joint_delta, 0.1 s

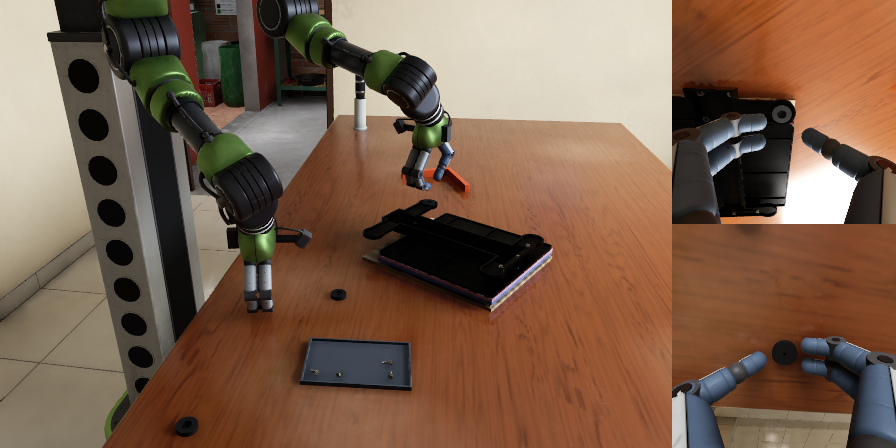R joints 39 -12 81 21 -100 33, 269 -327 5, 1 -5 -100, 26 -96 5, 33, tips 0 -26 130, 12 25 131, -12 24 131. L joints -34 17 61 -44 -82 -82, 521 28 91, 3 5 -100, 54 84 5, 34, tips 0 26 130, 12 -25 131, -12 -25 131. Torso joints 783. Base. Camera 546 -1067 511, -18 89 -42, 98 19 -2

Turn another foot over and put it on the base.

R500502491500506498500t500500500i500500500m500499500 L500500500500500500499t500500500i500500500m500500500 B500500500
